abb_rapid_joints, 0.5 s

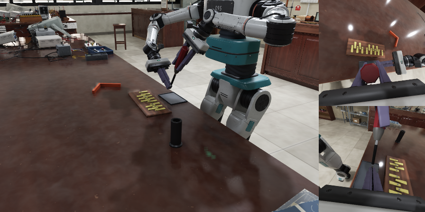R joints 71 47 -102 102 -56 34 -72, 403 -26 68, -6 78 -62, 100 8 0, 2. L joints 80 49 -82 136 -117 68 -81, 404 58 196, 38 -42 -83, 8 -87 48, 33. Torso joints 359. Base. Camera 973 1037 489, -40 -82 -40, -90 44 0
T_ROB_R: MoveAbsJ [71.3,47.2,-101.9,101.5,-55.6,34.4,-71.8], vmax, fine, tool0;
T_ROB_R: g_MoveTo 1.6;
T_ROB_L: MoveAbsJ [79.7,49.3,-82.3,135.6,-116.5,67.8,-80.8], vmax, fine, tool0;
T_ROB_L: g_MoveTo 33.4;
Set_torso [359.0];
Set_base [0.0,0.0,0.0];

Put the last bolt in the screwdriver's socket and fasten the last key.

T_ROB_R: MoveAbsJ [71.4,47.3,-101.9,101.7,-55.6,34.5,-71.7], vmax, fine, tool0;
T_ROB_R: g_MoveTo 0.0;
T_ROB_L: MoveAbsJ [79.0,48.3,-82.9,135.2,-118.0,67.7,-80.2], vmax, fine, tool0;
T_ROB_L: g_MoveTo 0.0;
Set_base [0.0,0.1,0.0];
